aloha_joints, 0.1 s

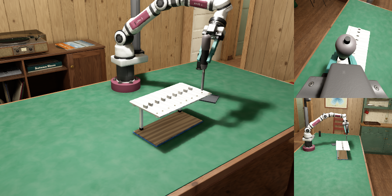R joints -23 47 50 -74 104 64, 537 50 286, 23 -61 -76, -94 -34 -1, 29. Camera 1231 -710 570, -75 52 -41, 57 82 0
[-0.393, 0.814, 0.876, -1.286, 1.809, 1.121, 0.37]

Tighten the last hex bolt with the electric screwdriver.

[-0.400, 0.754, 0.990, -1.259, 1.724, 1.226, 0.00]
